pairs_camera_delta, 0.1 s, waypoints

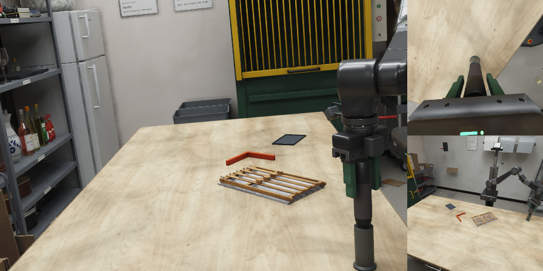R 324 106 1005, 11 97 24, 87 -21 44, 52. Base. Camera 1312, -11 -97 -24

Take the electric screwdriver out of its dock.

position x=+0 y=-1 z=+0 rotation rx=+0.0 ry=+0.4 rz=+0.1 grip=-40 | base forward=+0 left=+1 turn_left=+0.0
